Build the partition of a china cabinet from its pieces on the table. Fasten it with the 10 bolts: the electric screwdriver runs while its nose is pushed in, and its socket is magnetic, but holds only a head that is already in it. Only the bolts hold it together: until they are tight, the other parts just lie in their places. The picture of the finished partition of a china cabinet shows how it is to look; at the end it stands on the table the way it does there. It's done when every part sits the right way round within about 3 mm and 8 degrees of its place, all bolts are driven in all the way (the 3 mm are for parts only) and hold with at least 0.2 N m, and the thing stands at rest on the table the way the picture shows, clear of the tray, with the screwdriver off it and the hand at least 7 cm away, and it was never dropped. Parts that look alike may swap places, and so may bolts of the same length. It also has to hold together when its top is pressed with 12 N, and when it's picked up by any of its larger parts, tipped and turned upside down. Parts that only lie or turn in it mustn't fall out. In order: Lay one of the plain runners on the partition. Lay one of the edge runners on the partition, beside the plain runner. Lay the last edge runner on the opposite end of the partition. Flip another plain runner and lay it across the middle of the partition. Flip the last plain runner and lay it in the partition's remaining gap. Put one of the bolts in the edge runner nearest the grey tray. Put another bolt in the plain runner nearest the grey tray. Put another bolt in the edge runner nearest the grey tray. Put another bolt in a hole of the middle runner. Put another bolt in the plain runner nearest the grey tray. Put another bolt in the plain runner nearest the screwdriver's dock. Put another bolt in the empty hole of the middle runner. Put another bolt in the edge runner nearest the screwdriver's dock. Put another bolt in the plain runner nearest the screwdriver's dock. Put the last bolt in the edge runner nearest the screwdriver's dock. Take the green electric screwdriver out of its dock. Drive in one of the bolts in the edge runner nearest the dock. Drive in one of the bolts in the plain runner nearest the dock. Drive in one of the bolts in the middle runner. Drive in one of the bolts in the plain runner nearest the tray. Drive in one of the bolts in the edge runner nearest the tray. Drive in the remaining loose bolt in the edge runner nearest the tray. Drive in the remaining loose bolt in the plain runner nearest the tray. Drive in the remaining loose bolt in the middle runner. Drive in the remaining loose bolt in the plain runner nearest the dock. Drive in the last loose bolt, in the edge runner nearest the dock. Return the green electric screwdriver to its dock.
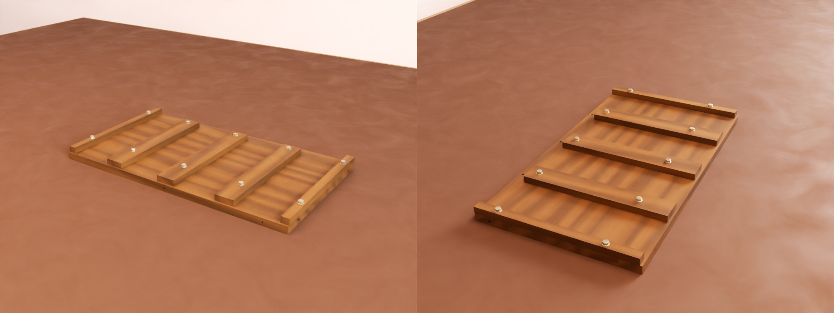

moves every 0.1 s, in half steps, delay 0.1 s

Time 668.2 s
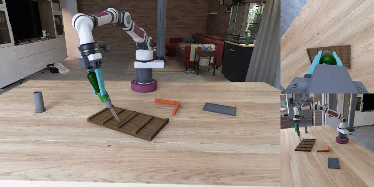C520 R463562425518598490433520571035

hold
hold
hold
hold
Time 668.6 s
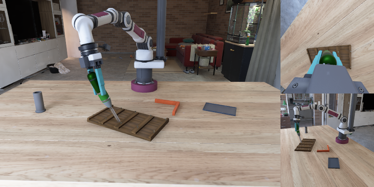C520 R463562425518598490433520571035

hold
hold
hold
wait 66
R506492498
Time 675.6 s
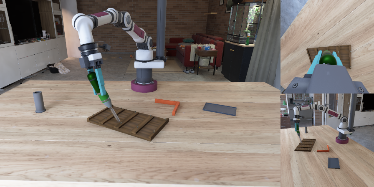C520 R463562425518598490433520571035

R516482495499498506500
R533474490498496514500
R555470484498494524500
R571472482496492528500
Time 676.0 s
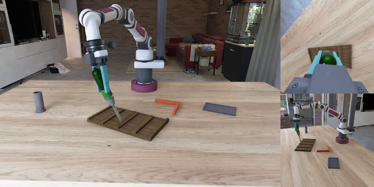C520 R468559424511599490430515570035

R578476484493490528500
R577480490490490527500
R571486492490490523500
R562490496489490518500
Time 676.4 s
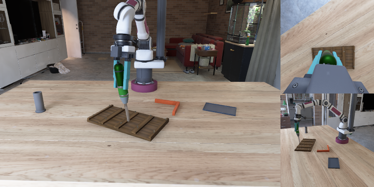C520 R483555421492598484424504565035

R552496499490492513500
R540504500492494509500
R523512500496496505500
R508514501498498501500
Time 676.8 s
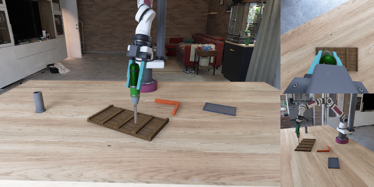C520 R495555420482595475420500560035

hold
R500500500
hold
hold
hold
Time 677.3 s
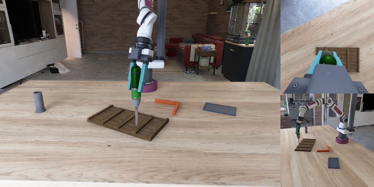C520 R496557420482595475420500559035

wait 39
R502500503
R506504508
R506508508
R504510505501500502500
R501510502
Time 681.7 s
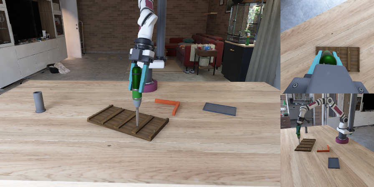C520 R496558421482595475419500559035

R498506501500500500500
R500508500
hold
R500508500
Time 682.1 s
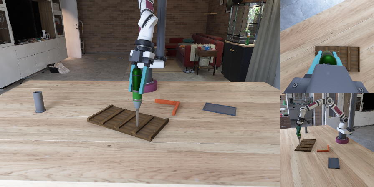C520 R496559421481595475419500559035

R500508500
R500508500
R500510500
hold
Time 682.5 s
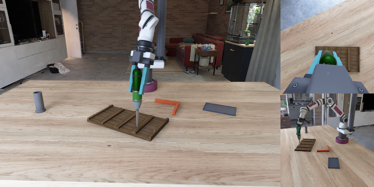C520 R497560421481595475419499559035

hold
hold
R500508500
hold
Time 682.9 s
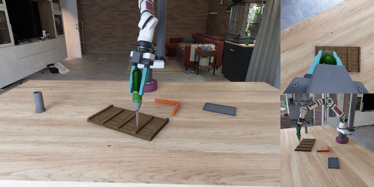C520 R496560421481595475419500559035

hold
hold
hold
hold
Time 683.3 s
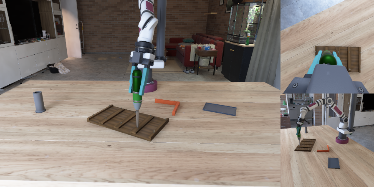C520 R497561422481595475419500559035

R498506501
hold
hold
hold
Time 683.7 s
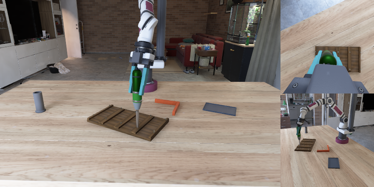C520 R496561422481595475419500559035

R500506500
hold
hold
R500508500
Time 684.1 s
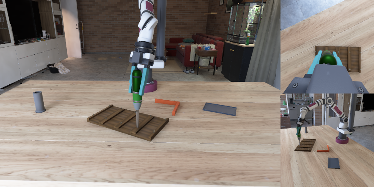C520 R496561422481595475419500559035

hold
hold
hold
hold
